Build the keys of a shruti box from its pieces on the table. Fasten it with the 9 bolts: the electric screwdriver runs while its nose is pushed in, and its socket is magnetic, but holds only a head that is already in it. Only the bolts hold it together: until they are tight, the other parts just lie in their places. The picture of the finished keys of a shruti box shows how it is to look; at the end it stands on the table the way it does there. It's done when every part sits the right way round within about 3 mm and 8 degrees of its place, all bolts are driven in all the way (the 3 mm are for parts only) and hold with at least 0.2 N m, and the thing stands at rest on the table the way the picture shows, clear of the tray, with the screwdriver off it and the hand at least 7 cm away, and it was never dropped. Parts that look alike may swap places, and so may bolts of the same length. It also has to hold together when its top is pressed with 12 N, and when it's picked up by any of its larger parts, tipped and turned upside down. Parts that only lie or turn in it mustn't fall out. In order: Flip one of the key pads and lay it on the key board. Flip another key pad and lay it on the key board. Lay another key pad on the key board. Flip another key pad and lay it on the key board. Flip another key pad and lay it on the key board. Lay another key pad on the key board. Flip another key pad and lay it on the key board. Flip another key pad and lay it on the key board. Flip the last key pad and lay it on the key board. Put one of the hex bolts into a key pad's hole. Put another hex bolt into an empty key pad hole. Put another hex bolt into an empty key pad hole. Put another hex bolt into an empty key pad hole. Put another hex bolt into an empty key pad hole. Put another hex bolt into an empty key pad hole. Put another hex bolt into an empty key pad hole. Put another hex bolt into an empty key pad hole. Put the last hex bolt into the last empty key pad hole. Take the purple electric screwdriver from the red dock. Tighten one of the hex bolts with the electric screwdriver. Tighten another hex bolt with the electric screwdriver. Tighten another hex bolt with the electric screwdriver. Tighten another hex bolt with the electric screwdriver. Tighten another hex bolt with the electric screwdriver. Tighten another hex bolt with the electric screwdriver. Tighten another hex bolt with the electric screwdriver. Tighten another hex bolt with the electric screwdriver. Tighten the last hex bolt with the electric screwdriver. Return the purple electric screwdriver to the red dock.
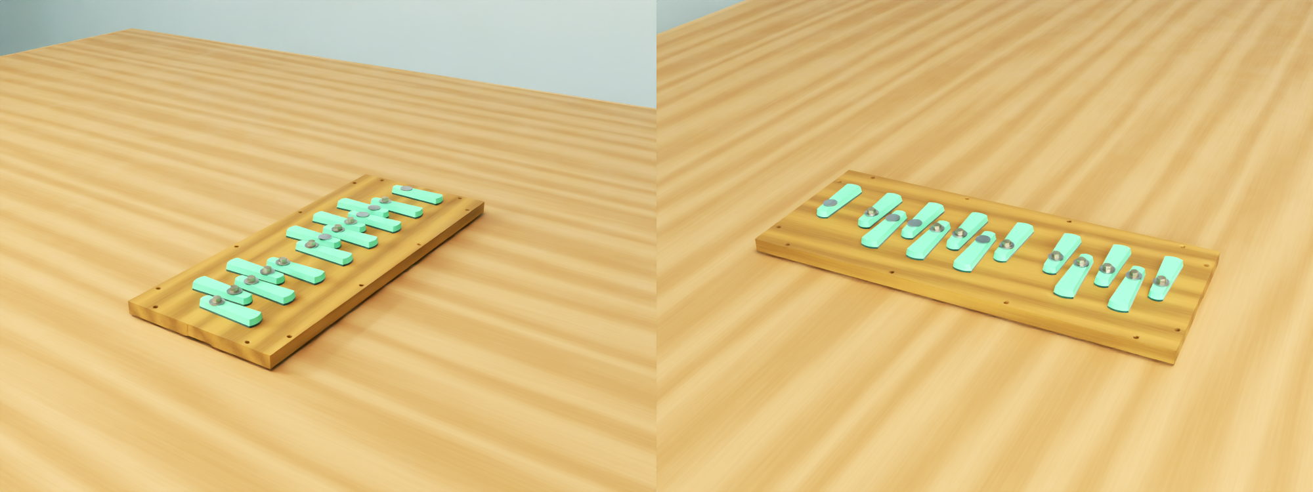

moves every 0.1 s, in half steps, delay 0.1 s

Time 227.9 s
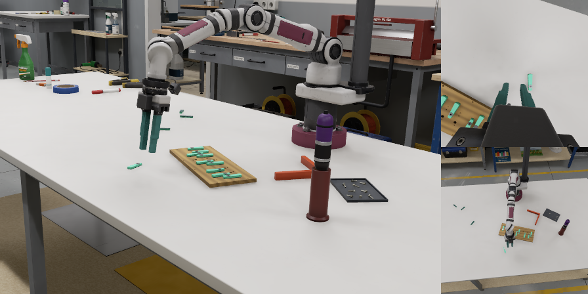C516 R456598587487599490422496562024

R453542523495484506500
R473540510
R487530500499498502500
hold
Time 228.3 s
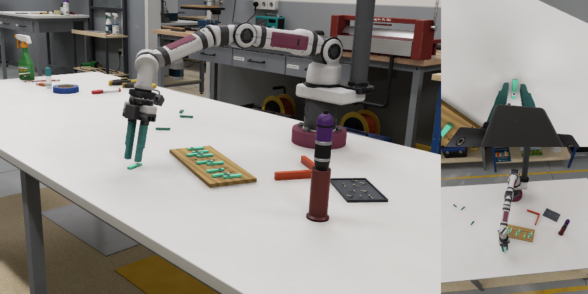C516 R447606591486598486416496554024

hold
hold
hold
hold
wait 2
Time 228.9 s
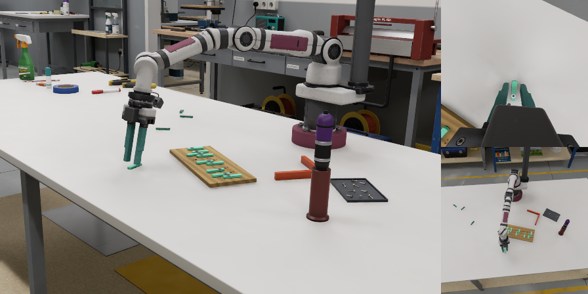C516 R447607591485598485416495554024

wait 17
R500504500
R500510497
R498512496
R500510497
R500508500
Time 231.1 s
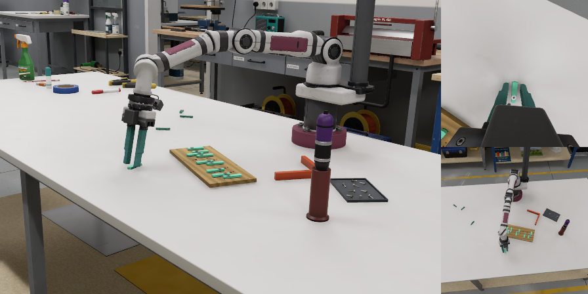C516 R447608590485598485416495554024

hold
R498502499499500502497
R498502499499500502496
R500502500500500500497
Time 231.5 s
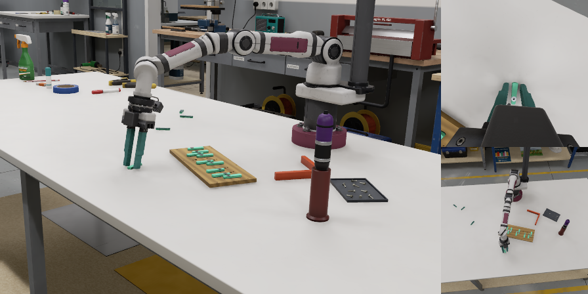C516 R447610590485598485416495554021

hold
R500500500500500500497
hold
R500500500500500500497
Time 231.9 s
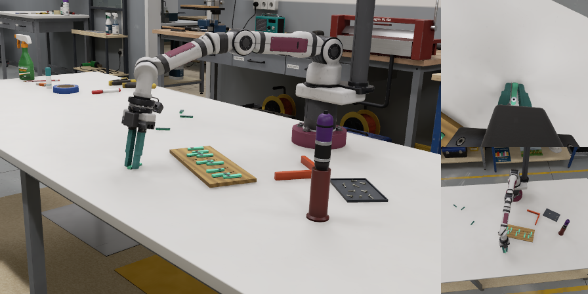C516 R447610590485598485416495554015

hold
R500500500500500500497
hold
hold
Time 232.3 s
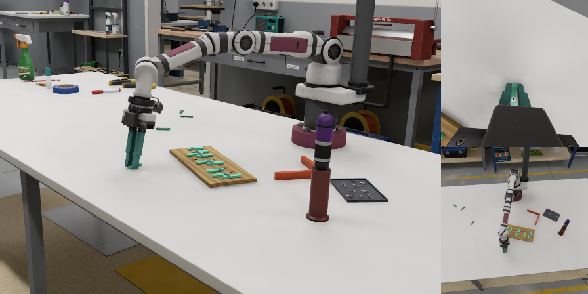C516 R447610590485598485416495554012

hold
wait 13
R500498500500500500497
R500490500
R500480500502502501497
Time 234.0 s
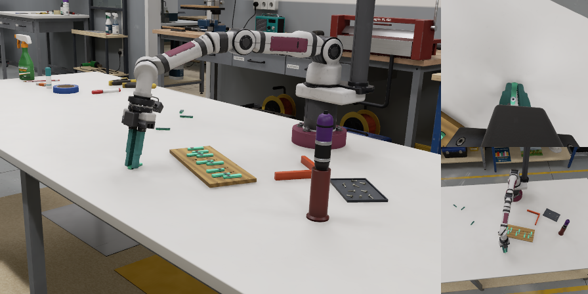C516 R447609590485598485416495554011

R506468502502502501497
R518458506500506500497
R538454513500514500500
R490518497500496500500
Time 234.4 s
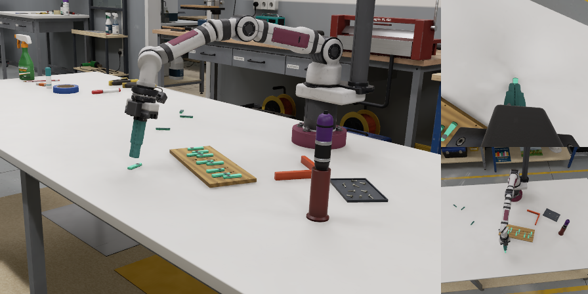C516 R450602591484598486418495557000

hold
hold
hold
R500500500
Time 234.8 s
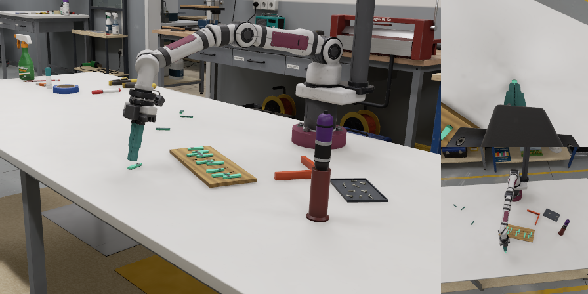C516 R447605590484598486416495555000

hold
hold
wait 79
R500500500500500500524
R500494500
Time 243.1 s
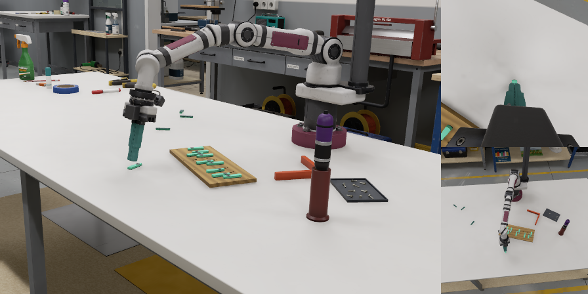C516 R447605590484598485416495555000

R500486500
R500480500
R500474500
R498488499501498498500
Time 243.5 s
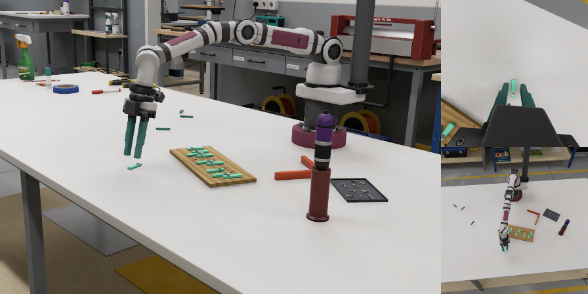C516 R447602590484598485416494555024

R498516496501496498500
R498532496500496500500
R497530498
R498520499
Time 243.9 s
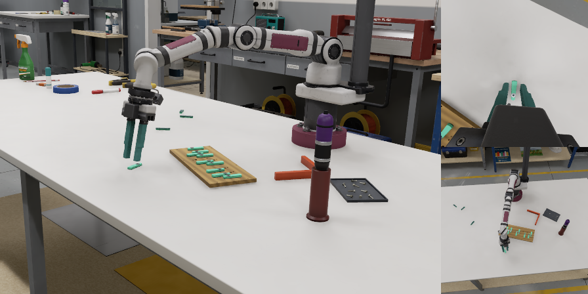C516 R447605590485598485415495553024

hold
R500502500
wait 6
R500502500
R499508502
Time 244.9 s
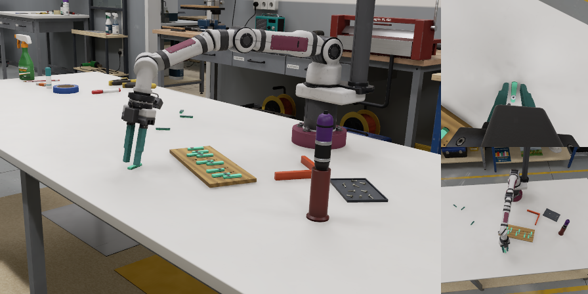C516 R447607590485598485415495553024

R499510502
R500510500
R500508500
R500506500
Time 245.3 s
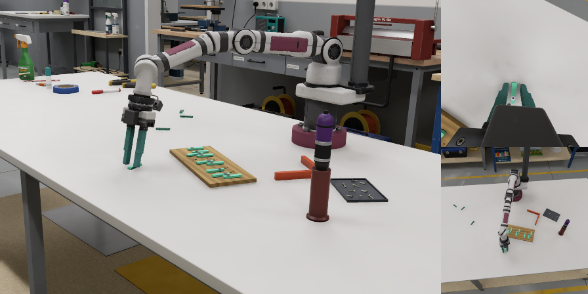C516 R447609590485598485415495553024

R502504501500500500497
R503504500500500500496
R500502500500500500508
R500500500500500500497
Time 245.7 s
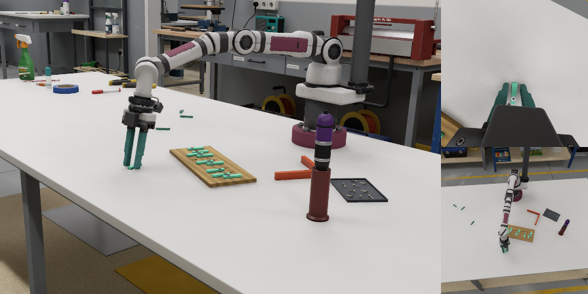C516 R447610590485598485415495553020

R500500500
hold
R500500500500500500497
hold
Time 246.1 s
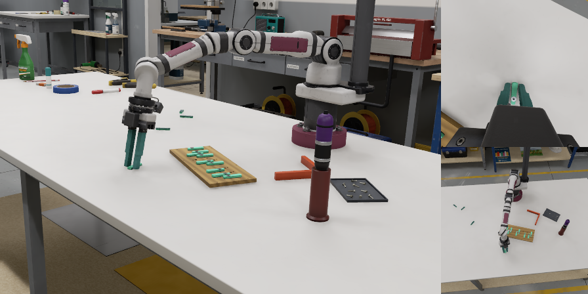C516 R447610590485598485415495553017

R500500500500500500497
hold
R500502500500500500497
hold
hold
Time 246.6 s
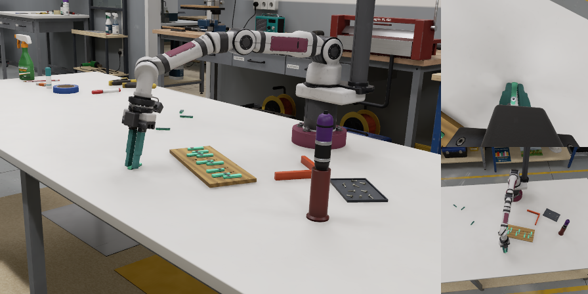C516 R447610590485598485415495553012

R500502500500500500496
R500502500500500500508
hold
R502504501501500498508
hold
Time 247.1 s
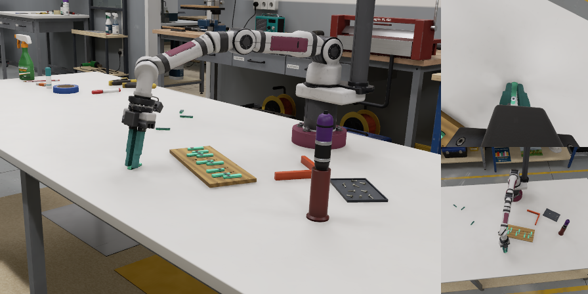C516 R447609590485598485415495553011

R500504500
hold
hold
hold
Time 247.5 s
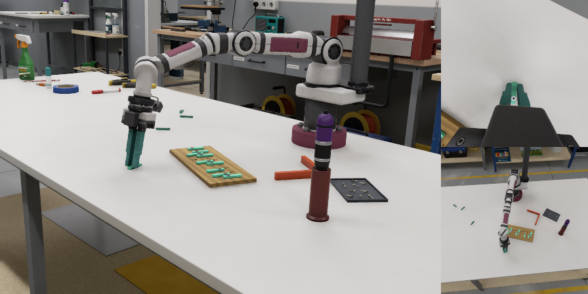C516 R447609590485598486415495553011

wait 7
R500502500500500500505
R500494500
R503484500
R506474499500502500505
R512462501500504500505
R500502500500500500505
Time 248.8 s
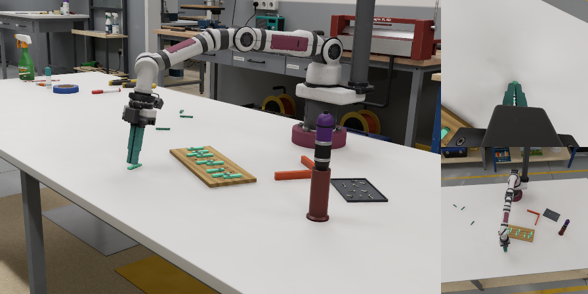C516 R447606590485598485416495553003

R494520498500498500505
R497510500500498500490
hold
hold
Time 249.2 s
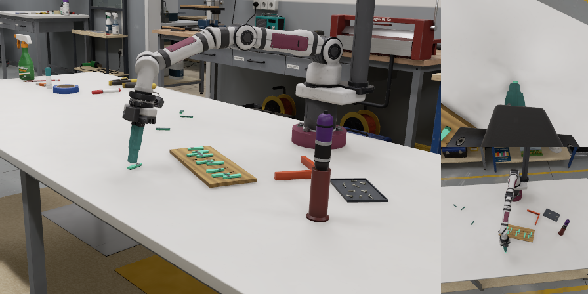C516 R447606590485598485415495553000

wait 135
R497500498497502500524
R493500492493502500500
R490500490490500500500
R490502490490500500500
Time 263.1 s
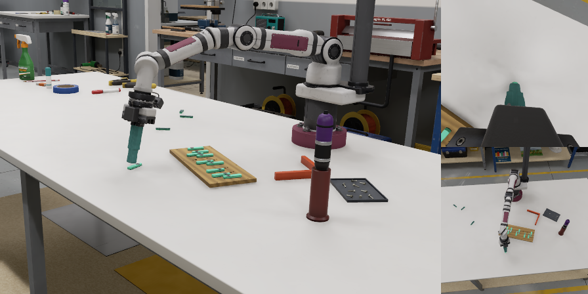C516 R447606589485597483416496554002

R493502492493500500500
hold
R498500499497500500500
hold
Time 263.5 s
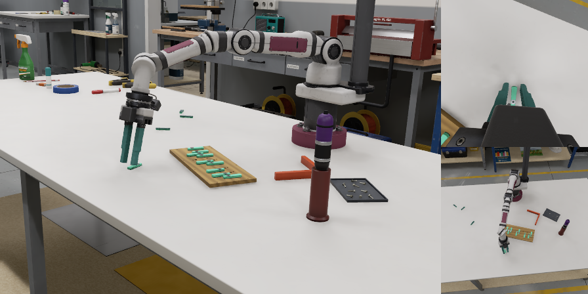C516 R445606587485596478416499554024

hold
hold
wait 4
R501508498
R501514498
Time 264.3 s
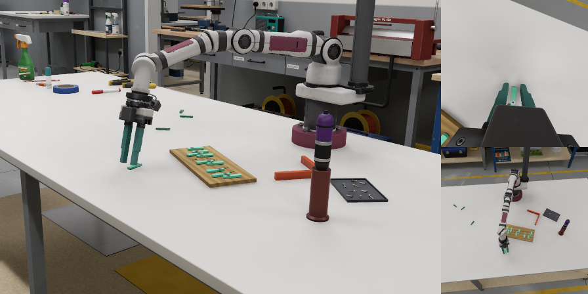C516 R445607587485596477416500554024

R498514499
R497510500
R499506502
R500506500500500500497
